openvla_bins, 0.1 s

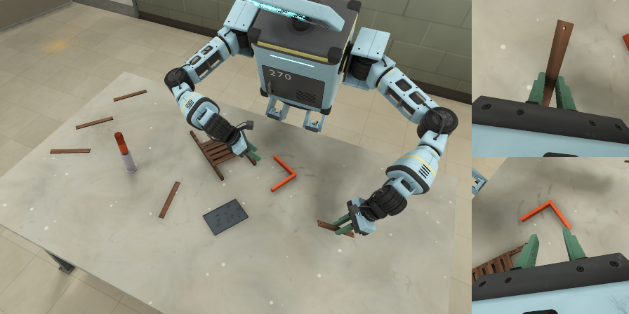R 75 -13 1262, 67 44 60, 22 65 -73, 44. L 349 242 1136, -55 54 64, -3 -78 63, 20. Base. Camera 1118, 0 -65 -76

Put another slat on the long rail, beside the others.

134 133 117 132 145 118 101 116 115 132 128 112 143 0 128 128 128
